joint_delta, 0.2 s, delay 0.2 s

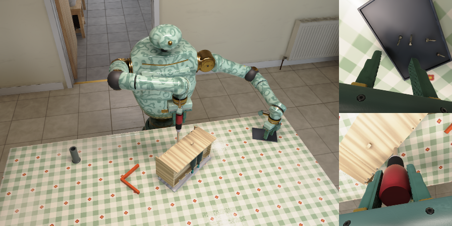R joints 124 10 -97 84 -101 109 37, 476 4 336, 1 0 -100, 1 -100 0, 36. L joints 9 71 -6 83 -139 99 173, 387 584 38, -1 0 -100, -46 89 0, 44. Torso joints 285. Base. Camera 1487 -243 1318, -73 14 -67, 18 98 1

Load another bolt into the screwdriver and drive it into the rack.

R495500499501499496502464 L502500499499500501500500 B500500500
